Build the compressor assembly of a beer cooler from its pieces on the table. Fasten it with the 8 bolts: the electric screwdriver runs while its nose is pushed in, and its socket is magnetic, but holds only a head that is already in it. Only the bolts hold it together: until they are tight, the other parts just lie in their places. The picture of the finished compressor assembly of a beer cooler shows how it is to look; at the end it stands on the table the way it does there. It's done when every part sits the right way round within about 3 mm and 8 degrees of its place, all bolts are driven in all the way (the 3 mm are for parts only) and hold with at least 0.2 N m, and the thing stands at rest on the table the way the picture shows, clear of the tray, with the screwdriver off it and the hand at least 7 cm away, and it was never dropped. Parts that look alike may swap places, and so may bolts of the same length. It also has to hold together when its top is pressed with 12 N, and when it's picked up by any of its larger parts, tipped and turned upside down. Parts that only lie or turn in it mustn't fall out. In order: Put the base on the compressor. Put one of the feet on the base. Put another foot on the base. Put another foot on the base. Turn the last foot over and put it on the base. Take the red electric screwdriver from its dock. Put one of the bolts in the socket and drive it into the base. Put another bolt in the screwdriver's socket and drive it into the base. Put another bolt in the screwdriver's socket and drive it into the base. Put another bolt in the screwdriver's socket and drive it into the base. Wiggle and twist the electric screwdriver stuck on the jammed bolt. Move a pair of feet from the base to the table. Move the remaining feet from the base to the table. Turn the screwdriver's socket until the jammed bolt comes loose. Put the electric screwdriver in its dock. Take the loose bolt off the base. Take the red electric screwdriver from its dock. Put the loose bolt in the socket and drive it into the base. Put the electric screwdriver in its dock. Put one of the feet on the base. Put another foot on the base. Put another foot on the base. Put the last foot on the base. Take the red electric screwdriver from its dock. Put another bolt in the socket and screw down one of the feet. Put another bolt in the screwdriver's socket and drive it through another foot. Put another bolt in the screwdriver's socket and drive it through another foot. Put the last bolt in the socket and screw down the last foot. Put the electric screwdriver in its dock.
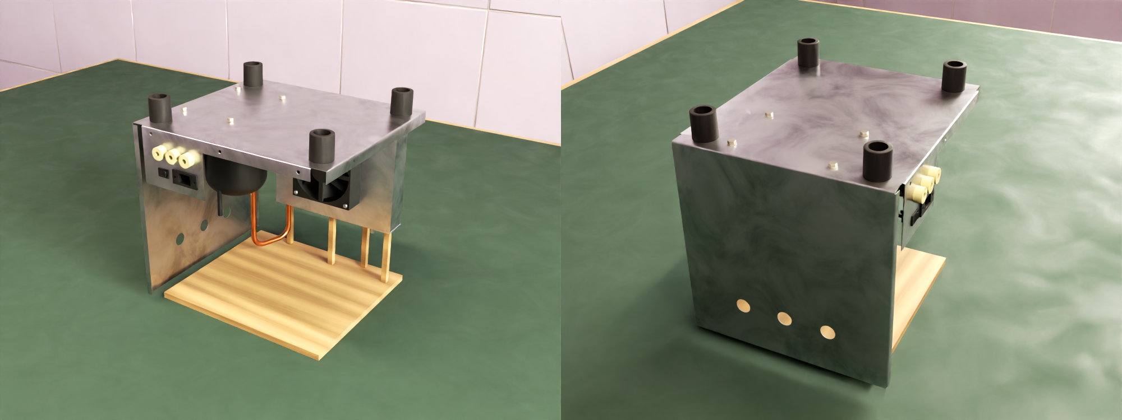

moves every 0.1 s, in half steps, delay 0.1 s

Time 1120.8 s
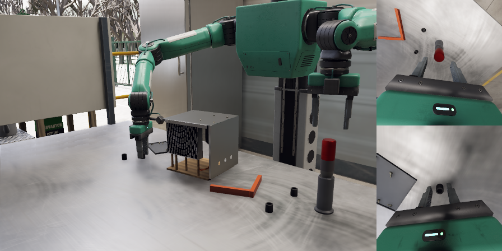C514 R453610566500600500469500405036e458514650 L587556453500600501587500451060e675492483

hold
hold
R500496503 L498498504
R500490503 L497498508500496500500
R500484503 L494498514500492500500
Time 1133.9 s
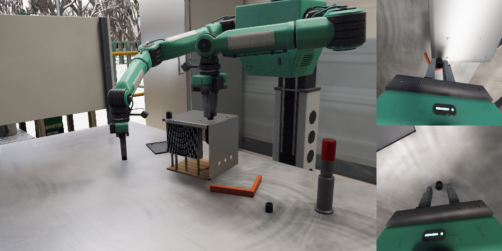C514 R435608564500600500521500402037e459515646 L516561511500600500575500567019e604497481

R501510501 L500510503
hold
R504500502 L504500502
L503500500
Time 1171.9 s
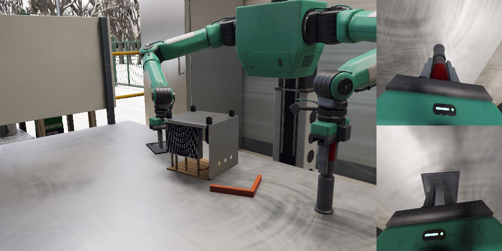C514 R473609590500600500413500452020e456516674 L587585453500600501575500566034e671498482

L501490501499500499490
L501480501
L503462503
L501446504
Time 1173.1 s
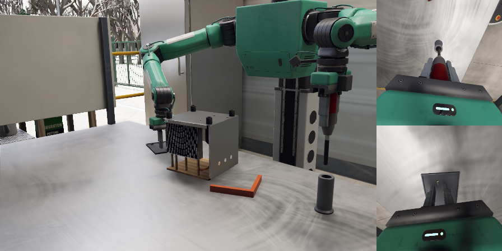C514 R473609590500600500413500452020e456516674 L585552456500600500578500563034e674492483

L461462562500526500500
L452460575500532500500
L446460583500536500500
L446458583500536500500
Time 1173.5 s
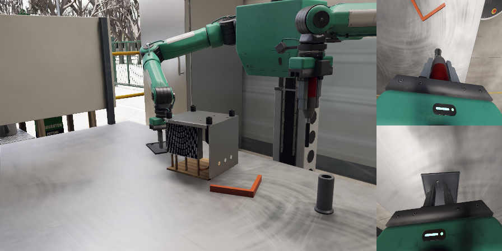C514 R473609590500600500413500452020e456515673 L575544471500600500590500543034e668490480

L447458585500536500500e444484483
Re499500496 L447458585501536501500
L446460583501536501500e433480485
Re499506499 L444460582500536500500
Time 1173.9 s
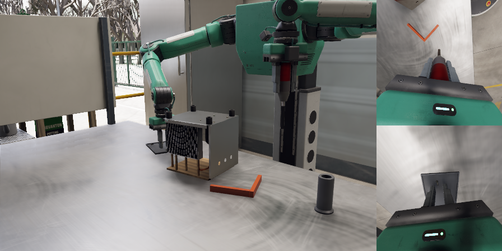C514 R473609590500600500413500452020e456515673 L563537488500600500598500518034e656487477

L442456582500536500500e418472490
L447466582501534499500
L446458581500534500500
L446462583500536500500
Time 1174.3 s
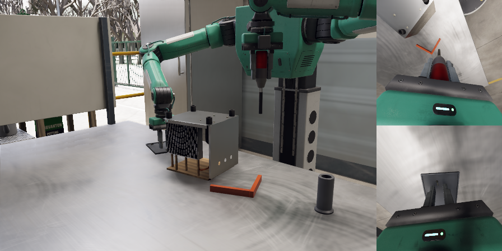C514 R473609590500600500413500452020e456515673 L551528506500600500600500491034e639482476

L446462583501536501500
L447464582501536501500e413476511
L449470584500536500500
L449478584500536500500
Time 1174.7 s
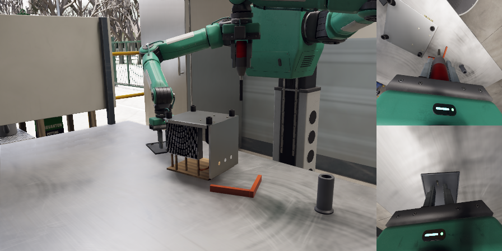C514 R473609590500600500413500452020e456516674 L539522523501600500593499464034e619477478

L447486585501536501500
L447490585501536501500
L449494584500536500500
L447498582500534500500
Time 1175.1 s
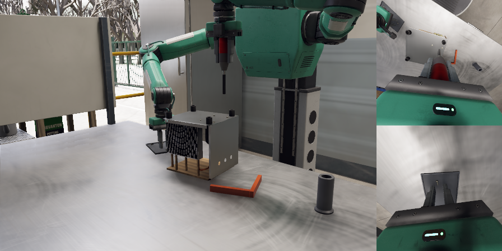C514 R473609590500600500413500452020e456515674 L527520541501600500580499440034e599475484

L454500571500528503500
L461500559500524503500
L475500541501518501500
L486498526500510500500
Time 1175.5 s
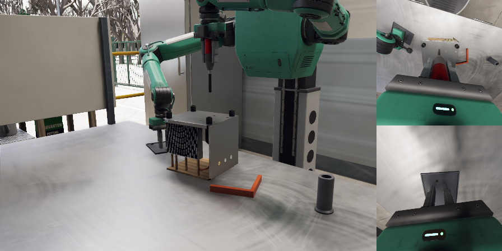C514 R473609590500600500413500452020e456515674 L518520554500600500568500427034e585475491

L495496512500504500500
hold
L504498499501500501500
L504498499
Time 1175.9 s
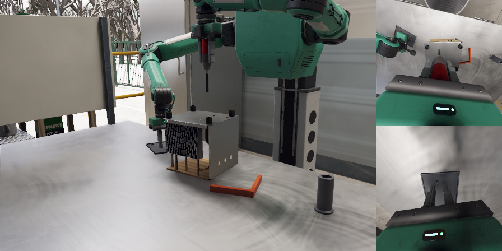C514 R473609590500600500413500452020e456515674 L517521556500600500566500425034e584475492

hold
hold
L503496500
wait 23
R503498500500500500496
R504498499
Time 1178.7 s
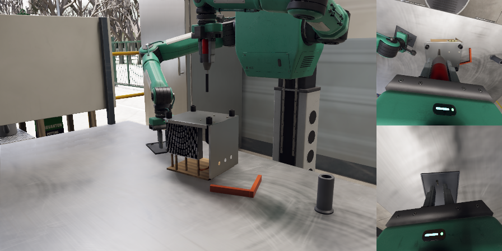C514 R473609590500600500413500452016e456515674 L517521556500600500566500425034e584475492

R507500499
R507504499
R506508500500498500500
R503510500
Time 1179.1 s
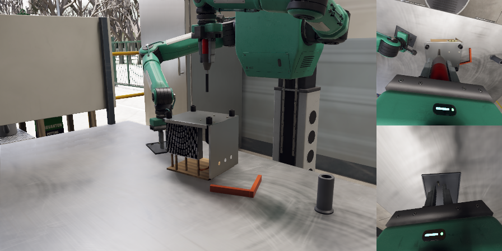C514 R474610590500600500413500451016e456516673 L517521556500600500566500425034e584475492

R503506500
R503502500
hold
R503498500500500500484
hold
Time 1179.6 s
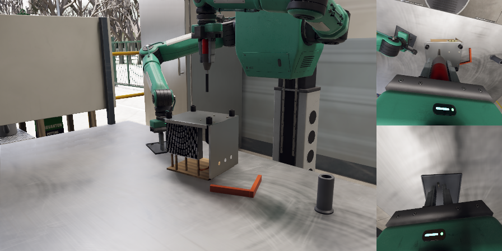C514 R474611590500600500413500451012e456517673 L517520556500600500566500425034e584475492

hold
hold
R503496500 L501496501
R503492500 L500496503500502500500
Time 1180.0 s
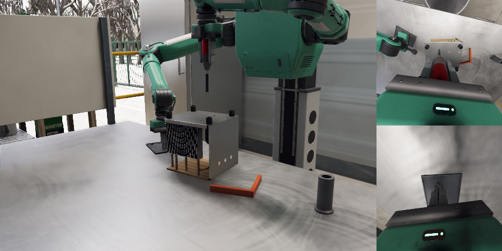C514 R474611590500600500413500451001e456517673 L517521556500600500567500425034e584475492

R503486500 L500496506500506500500
R503480500 L498496507500506500500
R503476500 L495496510500506500500
R503474500499500499500 L494498514500510500500
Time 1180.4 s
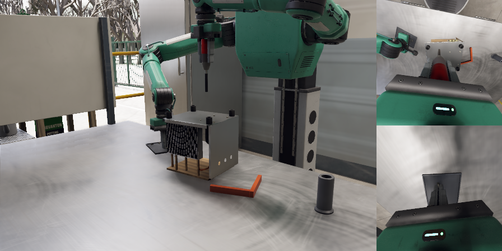C514 R474609590500600500413500451001e456515674 L516520557500600500564500423034e582475493

R507474499495500497500 L492498515500512500500
R510474496489500494500 L491496516499512501500
R513472494484502491500 L488496519500514503500
R516468494477502489500e503488543 L486496520501518501500
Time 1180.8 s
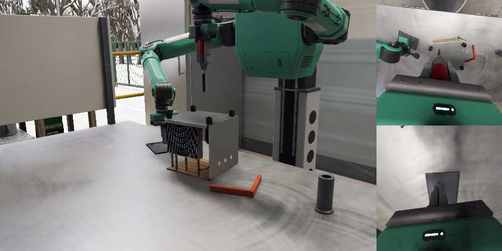C514 R475603589504600494413500451001e456513679 L513520560500600500557500418034e578475495

R517464492471500486500 L483496520500518500500
R519460491468500483500 L483496520500518500500
R520460493468502483500 L485498522500518500500
R522456491468502483500 L486496523500520500500
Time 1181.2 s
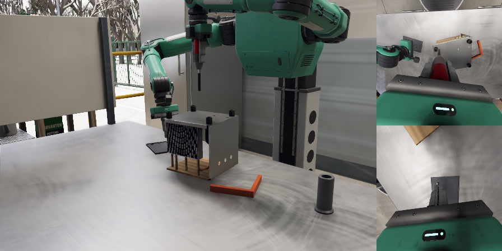C514 R479596588514595473412499452001e458512691 L509521565500600500545500411034e573475499

R523454490468500483500 L486496523499520501500
R522454491468500483500 L486498523501518501500
R522454491467502484500 L485498522501518501500
R522454491467502484500 L483496523500520500500
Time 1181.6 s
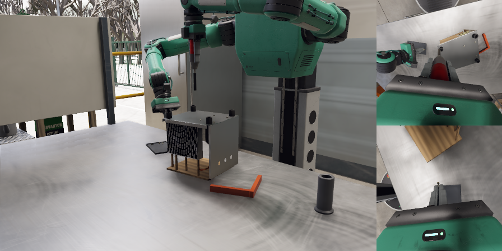C514 R483586586526584452412499452001e461511702 L505521570500600500532500405034e568476503

R522452491468500483500 L483496523500520500500
R522452491468500483500 L485496522500518500500
R523454493467502481500 L486498520500518503500
R523454493466502483500 L487498522500518503500
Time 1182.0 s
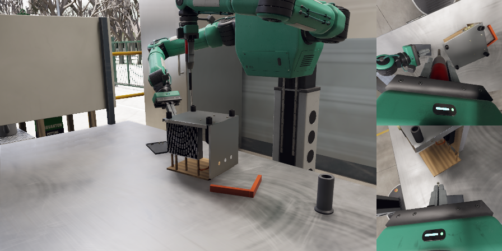C514 R487576584535566433412499453001e465512710 L501521575501600500518500402034e564476508

R522454494467500484500 L487498522500516500500
R522452494468500483500 L485498522500516500500
R520452495468502483500 L486498518500516500500
R519452494470502484500 L491498514500512500500
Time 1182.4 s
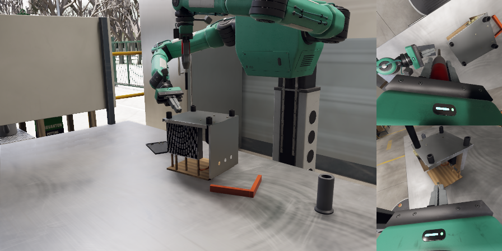C514 R491567583541543420411500454001e469517717 L497521580500600500505500400034e560476512

R517456495471500486500 L492498509500510500500
R516462497475500487500 L495500510501508501500
R511472498481502490500 L497500508501506501500
R509480498488500495500 L500500506500504500500
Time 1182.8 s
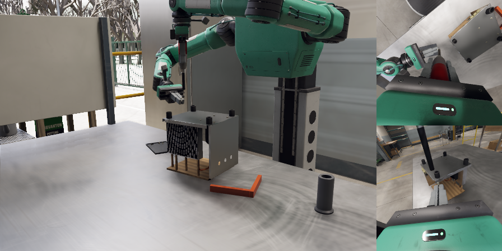C514 R493558582543523413410500455001e474523720 L495522582500600500498500400034e558477514

R509488498492500497500
L503498500
R504498499500500500500 L503498500
R503498500 L503498500500502500500
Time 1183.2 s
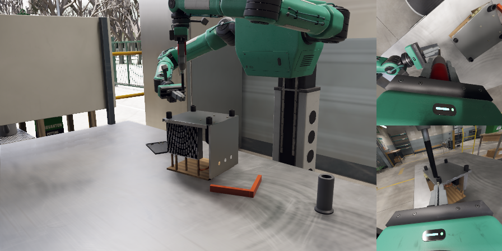C514 R494557582544517412410500456001e475525721 L495522582500600500496500400034e558477515

hold
hold
hold
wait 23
L503500500
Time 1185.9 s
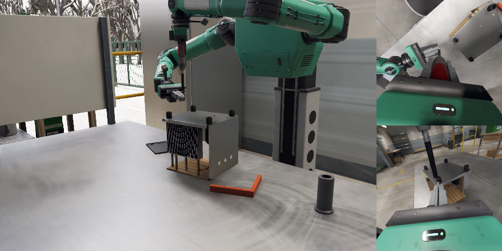C514 R494557582544518412410500456001e475525721 L495522582501600500496500400034e558477515

L501510499
L501516499
L501514499
R503496500 L501510499499494501500
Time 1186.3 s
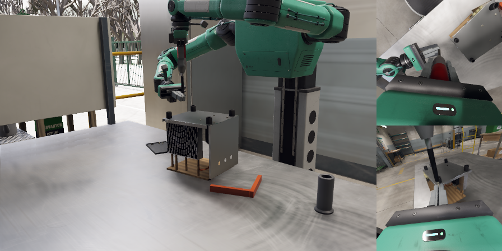C514 R494557582544518412410500456001e475525721 L494525582501600500496500400034e558479514

L501506499499478501500
L503502497500466500500
L506500497500462500500
L507500499499462501500
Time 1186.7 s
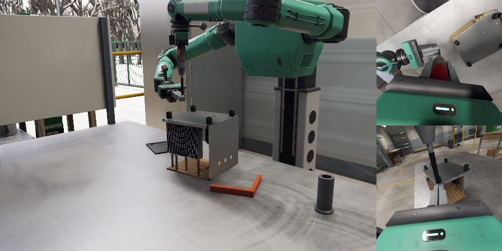C514 R494557582544518412410500456001e475525721 L494526582501600501517500401034e558479514

L507500502499462501500
L505500503500462500500
L501500504500462500500
L500498503500462500500
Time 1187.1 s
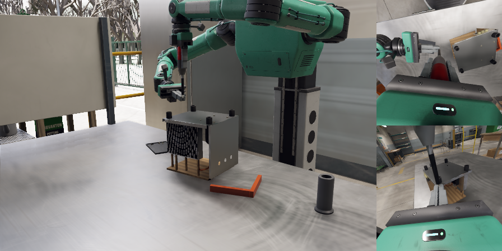C514 R494557582544518412411500455001e475525721 L494527582500600500544500410034e558478514

L500498500500462500500
L500498497501460501500
L502498496501462501500
L504498496501462501500
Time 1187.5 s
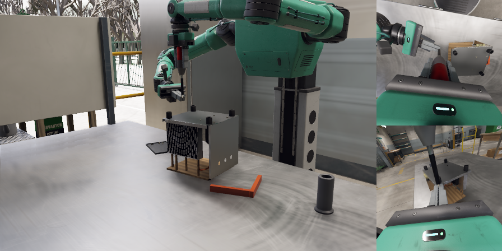C514 R494557582544518412410500456001e475525721 L494527582501600501568500427034e558477515

L507496499499462501500
L506496500499462501500
L503498503499462501500
L501498501499462499500
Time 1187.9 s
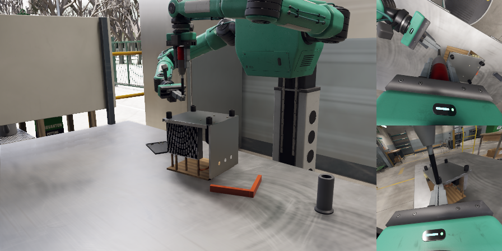C514 R494557582544518412410500455001e475525721 L494527582500600501586500449034e558476514

L501496501499462499500
L503496500500462500500
L504496499499462501500
L504496499500462500500
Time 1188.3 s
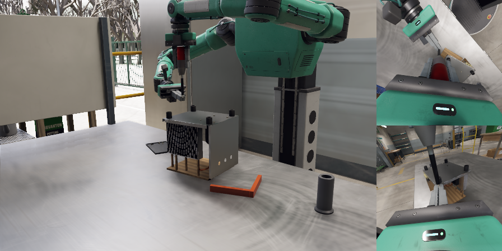C514 R494556582544518412410500455001e475525721 L494527582500600500597500476034e558475515

L504496499500462500500
L503498500500462500500
L503498500500462500500
L504498499500470500500
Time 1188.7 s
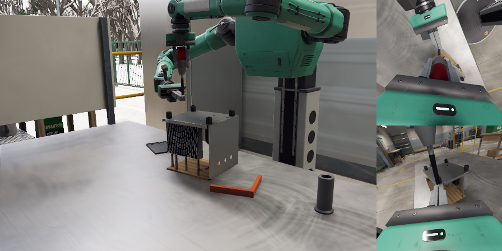C514 R494557582544518412410500455001e475525721 L494527582500600500600500505034e558474515

R503498500 L506498500500492500500
L504498499500512500500
L503498500499528499500
L503496500499530499500
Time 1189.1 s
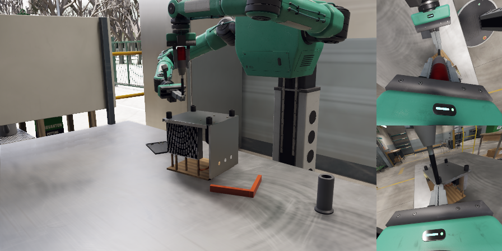C514 R494557582544518412410500455001e475525721 L494527582500600501600500500034e558474515

L504494502
L506494500500506500500
L504494499500502500500
L504494499500500500500
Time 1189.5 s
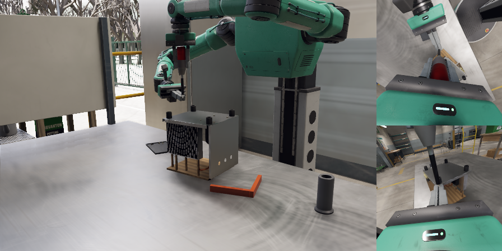C514 R494556582544518412410500455001e475525721 L494527582500600500600500492034e558474515

hold
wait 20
L504496499
L504500499
L503502500
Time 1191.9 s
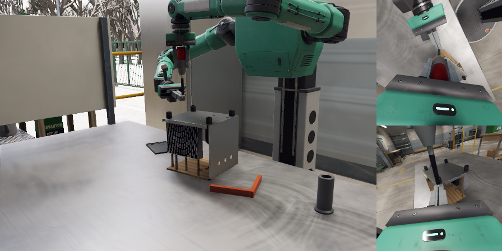C514 R494557582544518412410500456001e475525721 L494527582500600500600500492034e558474515

hold
R503498500500500500514
R503496500500500500512
Re495496497
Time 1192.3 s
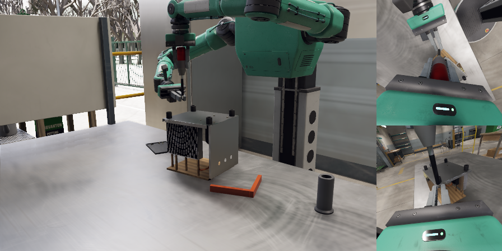C514 R494557582544518412410500456013e475525721 L494527582501600500600499492034e558474515

hold
R503498503 L504494499
R501496507 L506488497
R498494513 L508486488
